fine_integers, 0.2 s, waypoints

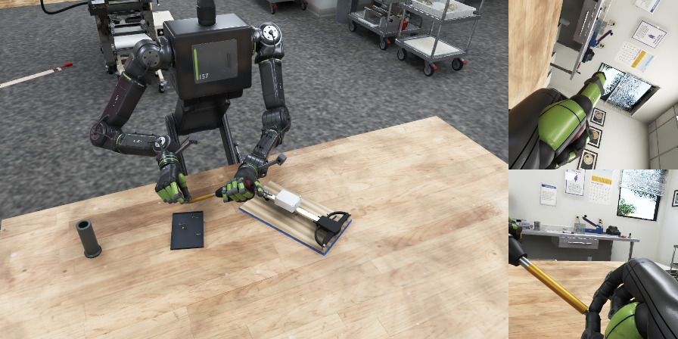R 548 -242 108, 72 25 -65, 66 -52 54, 0, tips 18 40 106, 19 52 107, 7 45 63, -10 43 56, -22 42 51. L 649 -135 252, 29 -58 76, -87 17 46, 0, tips 66 -95 79, 21 -41 77, 5 -34 70, -11 -34 69, -29 -48 77. Base. Camera 1402 -387 907, -73 30 -62, 38 93 1
54847,-24153,10812,22855,14258,12117,0,1801,4014,10610,1938,5245,10697,668,4495,6292,-1006,4329,5570,-2169,4176,5069,64939,-13524,25194,7396,-1164,11852,0,6622,-9476,7875,2146,-4052,7730,485,-3418,7003,-1109,-3368,6926,-2887,-4766,7660,0,0,0

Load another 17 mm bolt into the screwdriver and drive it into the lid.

54907,-24186,10803,22861,14255,12112,0,1917,4628,10227,1965,4732,10444,668,4503,6294,-1000,4291,5562,-2128,4174,5066,64919,-13575,25208,7423,-1104,11800,0,6397,-9580,8029,2173,-4092,7372,486,-3547,6536,-1111,-3480,6543,-2890,-4771,7563,-5,-15,-1
